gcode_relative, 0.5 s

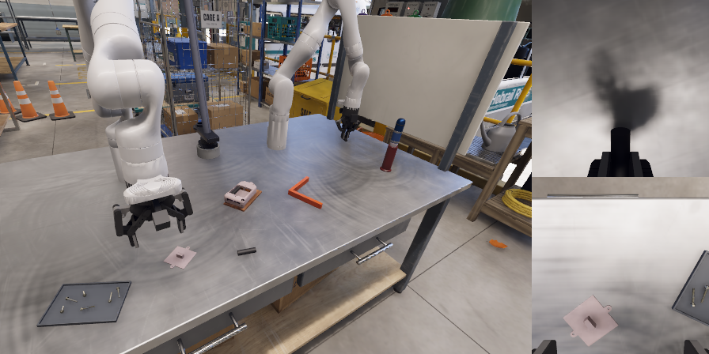R 580 -331 142, 0 0 -100, 0 -100 0, 85. L 179 672 53, 0 0 -100, 36 93 0, 13. Camera 1053 -381 554, -71 47 -52, 52 85 6

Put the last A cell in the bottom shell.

T2 G91 G1 X6.5 Y-20.9 Z20.7 A-0.9 B0.5 C-6.6 S7.1
